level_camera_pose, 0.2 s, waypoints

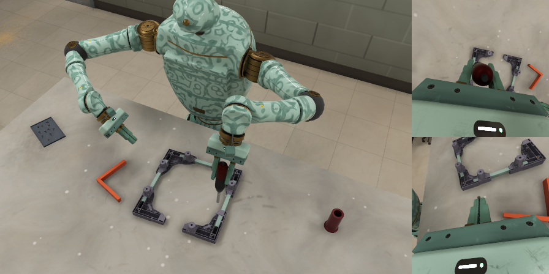R -283 1039 916, 70 63 -34, -45 2 -89, 2. L 41 861 613, -20 91 -36, -93 -6 37, 32. Base. Camera 1134, 0 74 67, 100 0 0
R429760479570563466455502411002 L510715403480591464407494537032 B500500500

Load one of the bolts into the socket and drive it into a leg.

R432759478572560465456500410000 L497715410469590468418492556022
